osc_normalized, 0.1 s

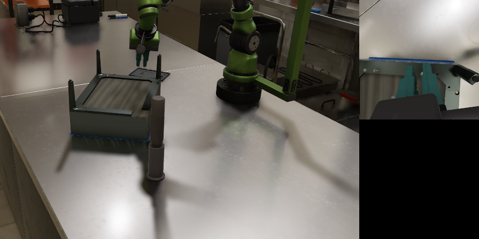R 354 -118 144, -12 -41 -90, -91 41 -6, 12. Camera 977 1098 604, -49 -75 -44, -85 52 5

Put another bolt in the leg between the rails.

[-0.044, -0.054, 0.055, 0.069, -0.067, -0.048, 0.68]
